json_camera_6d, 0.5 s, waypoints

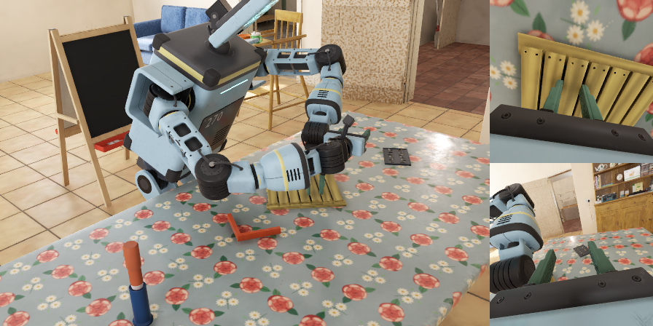R 331 -93 1431, 50 -38 77, 86 18 -47, 58. L 235 93 1615, 4 91 41, -100 5 0, 31. Base. Camera 810, -4 -90 -43
{"right": {"position": [0.331, -0.093, 1.431], "rotation": [-0.040, -0.906, -0.421, 0.862, 0.182, -0.473], "gripper": 0.058}, "left": {"position": [0.235, 0.093, 1.615], "rotation": [0.024, 0.413, -0.910, -0.999, 0.048, -0.004], "gripper": 0.031}, "base": [0.000, 0.000, 0.000]}

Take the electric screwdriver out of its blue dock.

{"right": {"position": [0.331, -0.093, 1.431], "rotation": [-0.040, -0.906, -0.421, 0.862, 0.181, -0.473], "gripper": 0.058}, "left": {"position": [0.235, 0.084, 1.611], "rotation": [0.024, 0.413, -0.910, -0.999, 0.048, -0.004], "gripper": 0.037}, "base": [0.000, 0.000, 0.000]}
